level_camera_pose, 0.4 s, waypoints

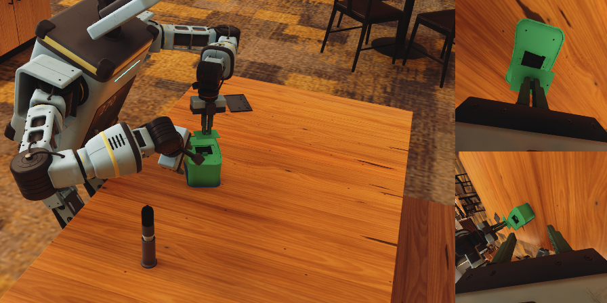R -71 881 1293, 22 75 63, -26 66 -70, 64. L -14 985 1622, 0 100 -9, 96 3 28, 7. Base. Camera 1923, 3 55 84, 100 -6 0
R482720573522575563474566430064 L497746656500600491596503528007 B500500500

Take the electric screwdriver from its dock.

R474723562513591539523536409060 L494758658505600506598494518000
